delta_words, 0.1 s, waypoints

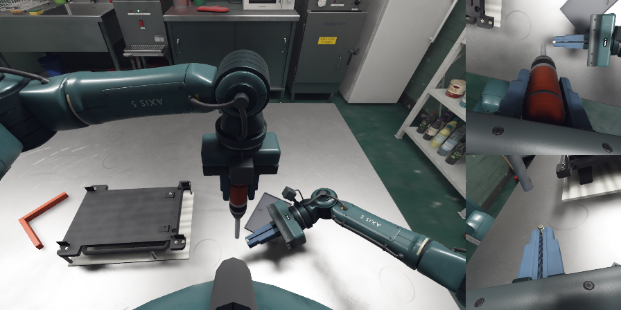R 46 545 254, -89 31 -32, -30 11 95, 2. L 10 329 244, 0 100 0, 100 0 3, 34. Base. Head 0 44. Camera 1377, 0 69 72, 100 0 0

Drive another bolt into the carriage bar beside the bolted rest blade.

R left 5 up 1 near 4 tipaway 5 cw 2 tipleft 5 open 2 L right 22 up 1 near 1 tipaway 0 close 10 B500499500 E501498
